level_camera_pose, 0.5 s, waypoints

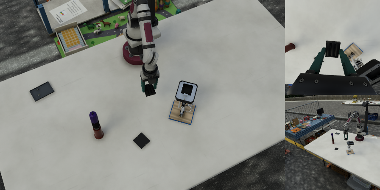R 23 1336 813, -1 100 -1, 95 1 31, 47. Camera 1519, -1 87 50, 100 1 0
R506834453499600499595501531047

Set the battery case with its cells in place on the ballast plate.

R532815452499600500600501490037
